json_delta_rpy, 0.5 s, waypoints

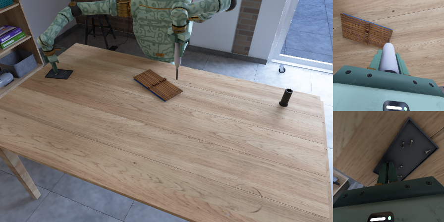R 438 -638 15, 0 0 -100, 66 75 0, 5. L 525 165 275, 0 0 -100, 56 83 0, 36. Base. Camera 1688 298 948, -72 -12 -68, -17 99 1

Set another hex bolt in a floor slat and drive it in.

{"right": {"position": {"x": 0.7, "y": 3.0, "z": 17.8}, "rotation": {"roll": 0.0, "pitch": 0.3, "yaw": 0.7}, "grip": 0.00}, "left": {"position": {"x": -0.2, "y": 0.0, "z": 1.3}, "grip": 0.24}, "base": {"forward": 0.0, "left": -0.1, "turn_left": 0.0}}
